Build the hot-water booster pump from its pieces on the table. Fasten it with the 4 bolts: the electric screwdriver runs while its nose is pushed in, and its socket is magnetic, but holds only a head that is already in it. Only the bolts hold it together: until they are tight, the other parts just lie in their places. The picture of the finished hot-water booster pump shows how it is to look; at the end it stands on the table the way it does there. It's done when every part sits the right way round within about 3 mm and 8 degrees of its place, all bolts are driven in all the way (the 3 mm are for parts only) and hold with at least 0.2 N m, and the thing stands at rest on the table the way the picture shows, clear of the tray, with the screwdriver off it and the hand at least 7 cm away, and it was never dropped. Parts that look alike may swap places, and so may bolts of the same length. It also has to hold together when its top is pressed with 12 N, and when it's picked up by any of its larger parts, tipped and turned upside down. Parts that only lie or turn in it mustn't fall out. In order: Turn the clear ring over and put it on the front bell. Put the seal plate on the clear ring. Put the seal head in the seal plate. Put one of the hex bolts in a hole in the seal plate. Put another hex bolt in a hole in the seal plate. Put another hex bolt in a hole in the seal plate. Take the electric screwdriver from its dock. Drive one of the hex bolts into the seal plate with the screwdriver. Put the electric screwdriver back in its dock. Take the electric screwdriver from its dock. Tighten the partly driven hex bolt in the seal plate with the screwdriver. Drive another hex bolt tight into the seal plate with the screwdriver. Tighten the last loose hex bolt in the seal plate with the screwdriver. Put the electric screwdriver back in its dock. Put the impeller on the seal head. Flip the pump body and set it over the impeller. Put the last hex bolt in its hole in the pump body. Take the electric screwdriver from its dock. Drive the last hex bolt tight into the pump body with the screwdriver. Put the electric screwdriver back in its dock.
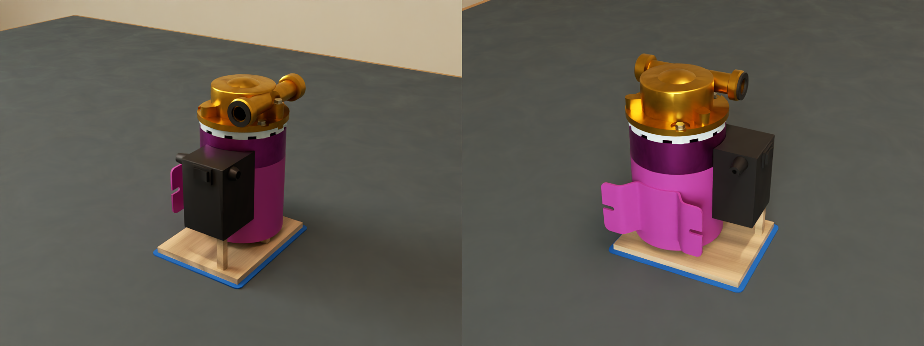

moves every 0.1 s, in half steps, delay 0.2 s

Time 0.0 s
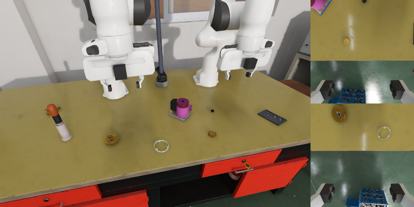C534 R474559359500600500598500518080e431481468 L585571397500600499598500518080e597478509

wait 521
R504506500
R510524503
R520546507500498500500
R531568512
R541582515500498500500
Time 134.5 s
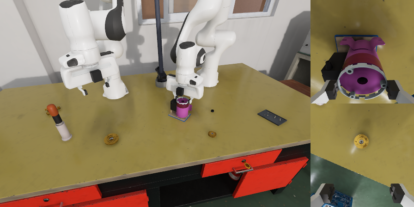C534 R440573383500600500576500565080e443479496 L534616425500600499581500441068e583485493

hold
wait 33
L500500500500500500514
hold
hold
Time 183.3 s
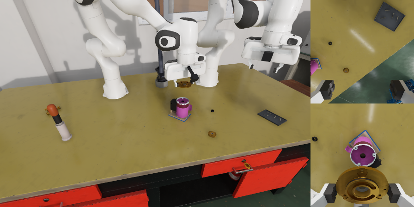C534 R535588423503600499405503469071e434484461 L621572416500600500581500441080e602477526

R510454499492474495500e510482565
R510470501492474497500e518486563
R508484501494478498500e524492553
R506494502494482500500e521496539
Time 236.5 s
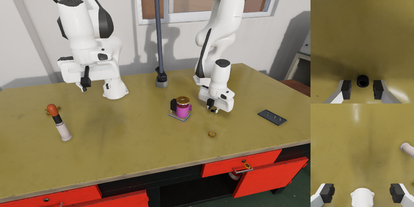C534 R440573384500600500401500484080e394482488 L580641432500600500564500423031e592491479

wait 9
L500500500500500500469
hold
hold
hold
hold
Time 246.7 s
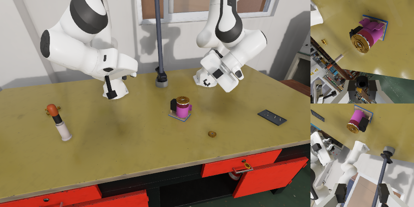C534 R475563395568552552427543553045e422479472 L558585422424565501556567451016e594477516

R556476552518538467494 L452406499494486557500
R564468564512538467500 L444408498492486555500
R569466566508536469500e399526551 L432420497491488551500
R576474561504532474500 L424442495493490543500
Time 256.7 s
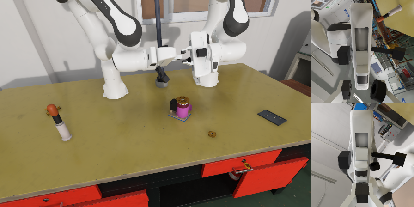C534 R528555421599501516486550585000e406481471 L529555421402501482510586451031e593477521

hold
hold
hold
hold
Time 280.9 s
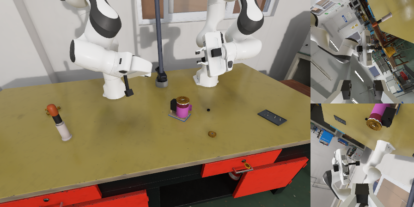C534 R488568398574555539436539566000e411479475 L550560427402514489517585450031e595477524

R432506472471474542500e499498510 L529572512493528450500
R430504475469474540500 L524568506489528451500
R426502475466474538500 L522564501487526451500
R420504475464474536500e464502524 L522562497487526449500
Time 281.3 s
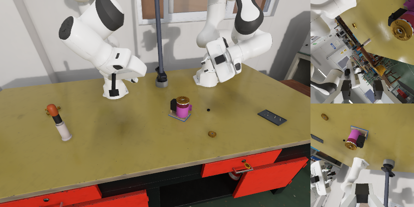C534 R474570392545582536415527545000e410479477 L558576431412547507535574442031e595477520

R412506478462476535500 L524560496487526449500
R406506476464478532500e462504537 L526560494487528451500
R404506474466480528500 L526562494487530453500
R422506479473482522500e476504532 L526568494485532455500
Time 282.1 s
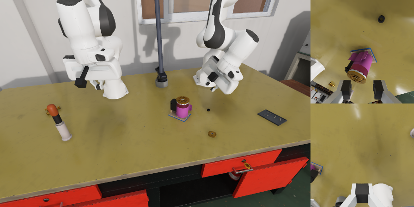C534 R441572384502600501401501510000e397481488 L570603429469593517539529413031e594478509

L522596523476530470500
L513590519478524477500
L503578512481518485500
L498560506487510493500
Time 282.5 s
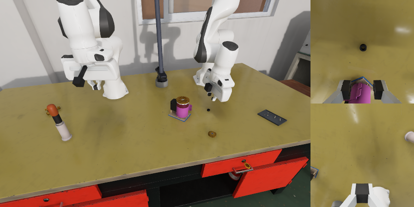C534 R440572384500600500400500510000e397481488 L576622433495600506522507403031e596482496

L498542504
L498522502
hold
hold
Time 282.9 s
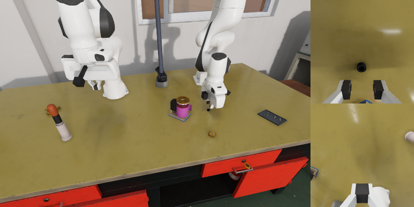C534 R440572383500600500400500510000e397481488 L576634434500600500516500401031e596487485

hold
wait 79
L500506498
L500520498
L500536502
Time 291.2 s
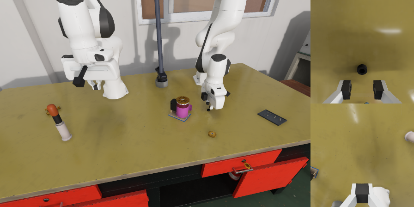C534 R440572383500600500400500510000e397481488 L575634434500600499516499401031e596487485

L500534504
L502518502
hold
L500500500
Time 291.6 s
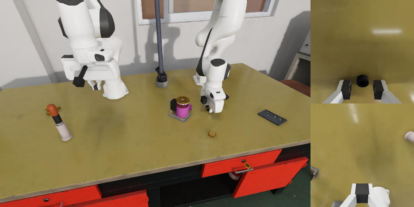C534 R440572383500600500400500510000e397481488 L576641435500600500516500401031e594491479

hold
hold
L500500500
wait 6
L500500500500500500494
hold
hold
L500500500500500500494
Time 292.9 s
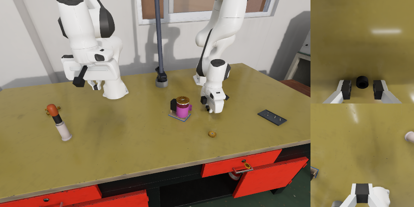C534 R440572383500600500400500510000e397481488 L576641435500600499516500401025e594491479

hold
L500500500500500500494
hold
L500500500500500500494
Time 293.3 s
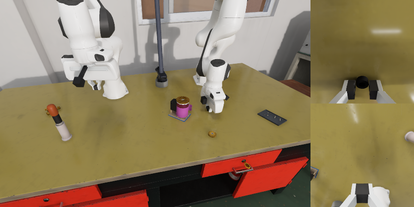C534 R440572383500600500400500510000e397481488 L576641435500600499516500401017e594491479

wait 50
L500492500
L500472500
L496446496500498500500
L487422487502496500500
L474408476506494498500
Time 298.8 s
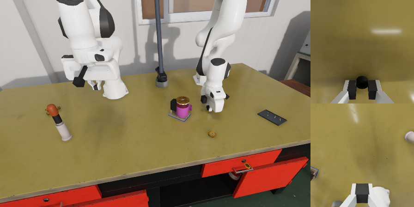C534 R440572383500600500400500510000e397481488 L575636435500600499516499401016e596487485

L457408463512490495500
L439416458516488495500
L425426463516486495500
L416432472510486495500
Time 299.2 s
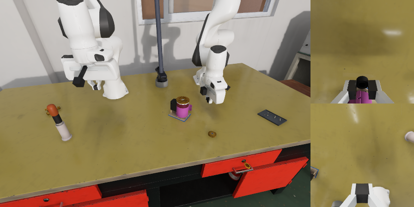C534 R440572383500600500400500510000e397481488 L569618428502600505522504403016e594481499

L411434482496486500500
L407438492486486503500
L404448498482488505500
L412476504486490505500
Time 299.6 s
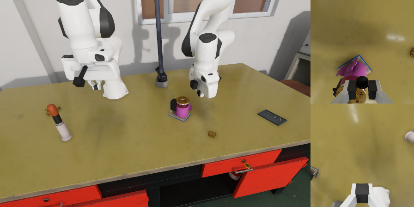C534 R440572384500600500400500510000e397481488 L551603423503600507533506406016e590480504

L440522506492494505500
L470552504
L490552503
L498534500
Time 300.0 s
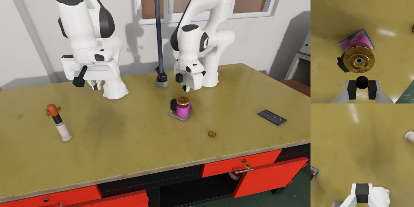C534 R440572383500600500400500510000e397481488 L535602424500600499540499408016e588481501

L500518500
L500506500500498500500
hold
hold
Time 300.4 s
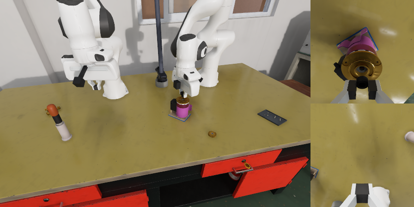C534 R440572383500600500400500510000e397481488 L534608424499600499540499408016e588483497

hold
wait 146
L500506500
L500518500
L500528502
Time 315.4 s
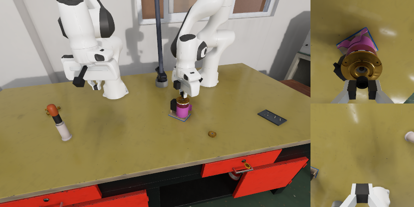C534 R440572383500600500400500510000e397481488 L534608424499600499540499408016e588483496

L500522502
hold
hold
hold
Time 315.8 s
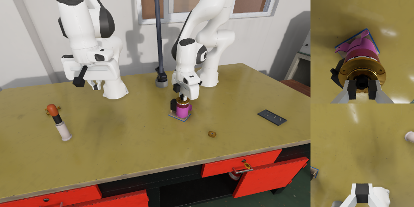C534 R440572383500600500400500510000e397481488 L534612424499600499540499408016e588484493

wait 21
L500502500
L500504500
L500504500
hold
hold
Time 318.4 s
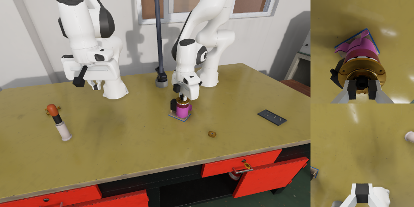C534 R440572383500600500400500510000e397481488 L534613424499600499540499408016e587484492

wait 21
L500500500500500500514
L500500500500500500510
hold
hold
hold
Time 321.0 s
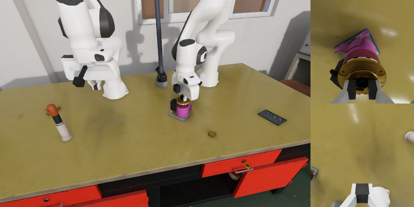C534 R440572383500600500400500510000e397481488 L534613424499600499540499408028e587484492

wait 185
L500486500500498500500
L502468500500496500500
L526454494502482496500
L557454490505464492497
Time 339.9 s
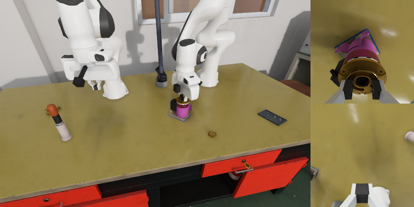C534 R440572383500600500400500510000e397481488 L534611424499600499541499409026e588483495

L581468485507452491507
L593492484507448491500
L601512483510446493500
L599520483510446493500
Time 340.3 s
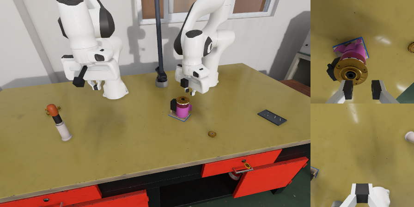C534 R440572383500600500400500510000e397481488 L547603422504600503565500424023e590480502

L593520488512446495500
L586518492512446497496
L582514493512446497500
L576514495512446499496
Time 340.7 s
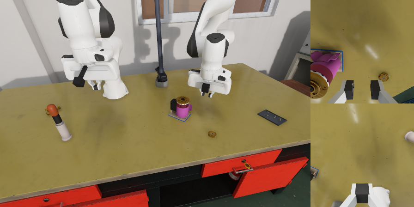C534 R440572383500600500400500510000e397481488 L568607419504599513590502457023e594481499

L574512495514446501500
L570512493514448503500
L568514493514448503500
L564512494514446503500
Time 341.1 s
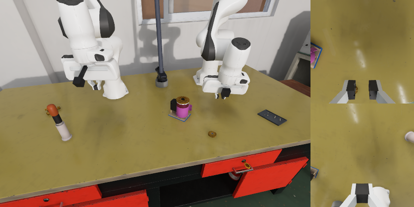C534 R440572383500600500400500510000e397481488 L585610418496597523600505497018e599483494

L562510494514446505503
L562508494515448507497
L564510496516448507500
L566510498515448507500
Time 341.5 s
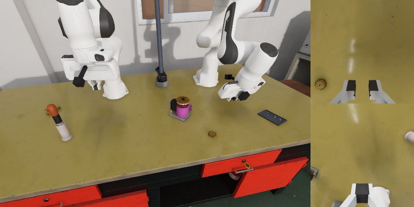C534 R440572383500600500400500510000e397481488 L598612416482594529592506538018e604485490

L568512497513448507500
L570514497513446509500
L572514497513446509500
L576512495511446509496
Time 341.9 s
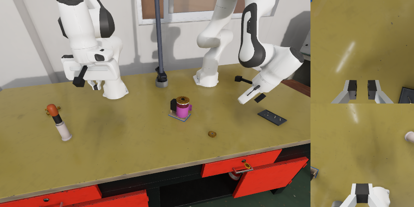C534 R440572383500600500400500510000e397481488 L613615416465589528569505572015e611488486

L582512495509448509500
L590516498509446509500
L598514497505446510500
L604512497503448510500
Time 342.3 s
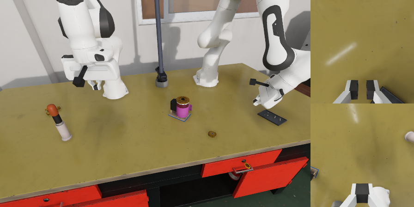C534 R440572383500600500400500510000e397481488 L630618415449584517534502594011e620491483

L604514493503452510500
L601520487501456510503
L583518488499460510500
L560512492499466508500
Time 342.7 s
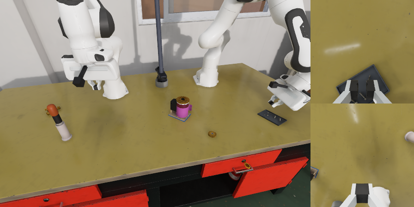C534 R440572383500600500400500510000e397481488 L652621413440580498496500600011e630497480

L532506494498480504500
L512504497498492500503
L502502500500498500496
L500500500500500500500
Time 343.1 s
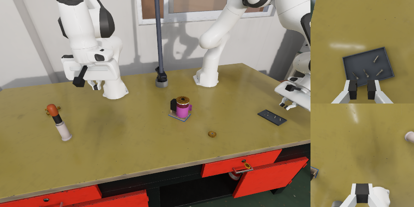C534 R440572383500600500400500510000e397481488 L664623412438577484476500597014e634500480

hold
hold
hold
hold
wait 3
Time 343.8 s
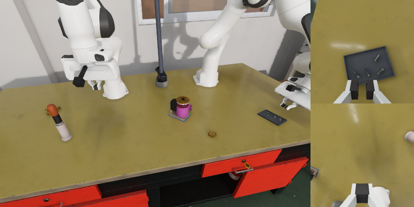C534 R440572383500600500400500510000e397481488 L664623412438577484475500597010e635500480

L500502498500498500500
L497506492496490500500
L495514482494476500500e509500507
L496522476494460500500
L501528478494448500500e513500511
L503532490498442500500
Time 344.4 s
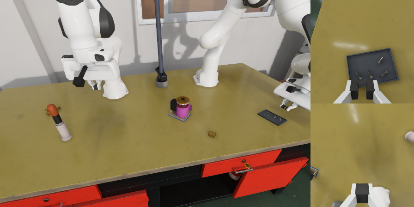C534 R440572383500600500400500510000e397481488 L663625409441576474463503593010e636500481

L506532506502442502500e515500513
L503528514504448502500
L503524520506460502500e511500509
L499514512506478500500
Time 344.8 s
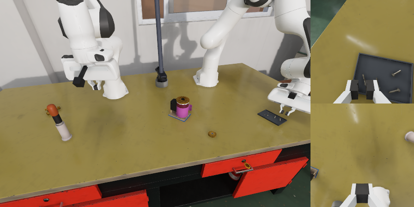C534 R440572383500600500400500510000e397481488 L664632408456576452428502570010e638500483

hold
L498500500500500500500
L500500500500500500500
hold
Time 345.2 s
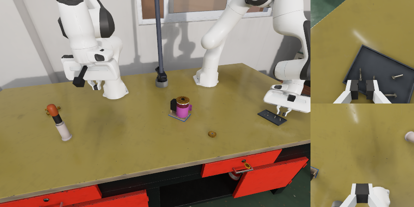C534 R440572383500600500400500510000e397481488 L664635410463577448419501559010e639500484

L500500500
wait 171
L500502498
L498510494498496500500
L495522488498492500500
L495526488498492500500
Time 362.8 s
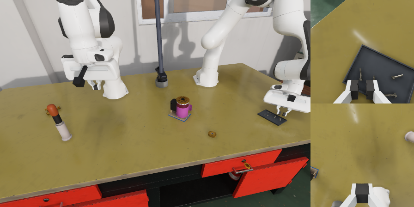C534 R440572383500600500400500510000e397481488 L664635410463577448419501558010e639501483

hold
L500502498
hold
hold
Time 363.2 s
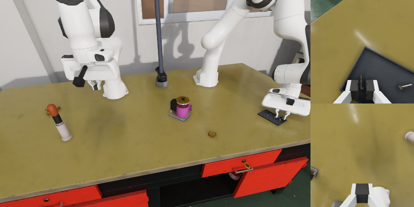C534 R440572383500600500400500510000e397481488 L663639408466576445416501555010e641503481

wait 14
L500500500500500500497
L500500500500500500497
L500500500500500500497
L500500500500500500497
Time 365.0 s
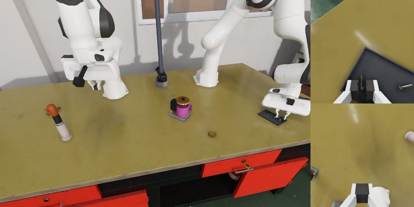C534 R440572383500600500400500510000e397481488 L663639408465576445416501555009e641503481

hold
hold
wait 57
L500494500
L500478500500502498500
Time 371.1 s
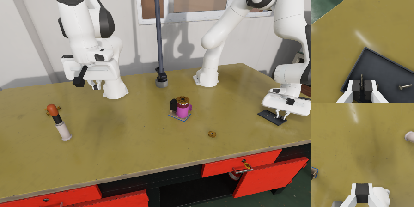C534 R440572383500600500400500510000e397481488 L663639408465576445416501555006e641503481

L496454500502506498500
L476430508508516495500
L453418517513526491500
L429420521513530487500
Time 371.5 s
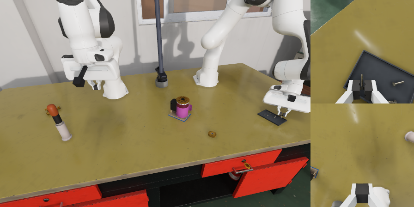C534 R440572383500600500400500510000e397481488 L661630409464578449420502559006e635497485

L415432522513530487500
L409440518513534487500
L409446516513538485500
L407452518511540481500
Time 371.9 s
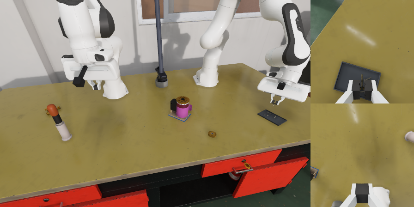C534 R440572383500600500400500510000e397481488 L644614413462586465435502576006e619485495

L405456520511542477500
L407454518508546473500
L411454516508548471500
L413460514506548470500
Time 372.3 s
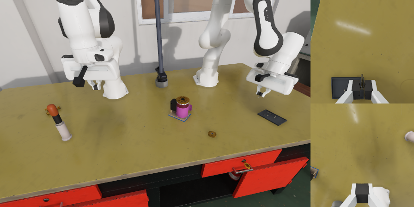C534 R440572383500600500400500510000e397481488 L624604417469594483463505593006e605479506

L413466512502546470500
L414470510500546468500
L416470508498546466500
L418474505496544466500
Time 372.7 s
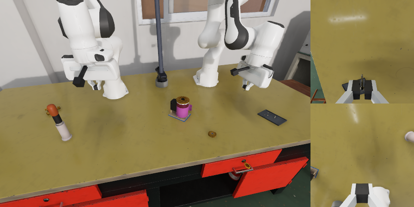C534 R440572383500600500400500510000e397481488 L605596420488599493499507600006e594477517

L420476505496542466500
L420480507494542466500
L418480509492544466500e457508543
L413484512490544469500
